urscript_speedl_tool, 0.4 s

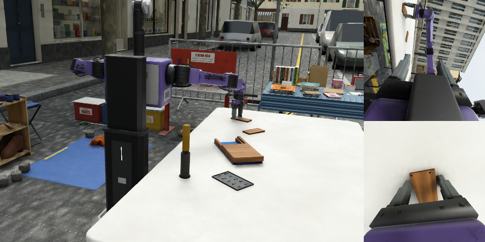R 391 615 2280, 0 100 0, 62 0 79, 70. L -162 419 2311, 95 0 -31, 0 -100 0, 70. Base. Camera 1392, 1 28 96, 100 -3 0

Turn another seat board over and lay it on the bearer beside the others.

speedl(in_tool([0.000, 0.000, 0.001, 0.00, 0.00, 0.00]), a=5) # right
rq_move(173) # right
speedl(in_tool([0.000, 0.000, 0.000, 0.00, 0.00, 0.00]), a=5) # left
rq_move(65) # left
set_base([0.000, 0.000, 0.000])
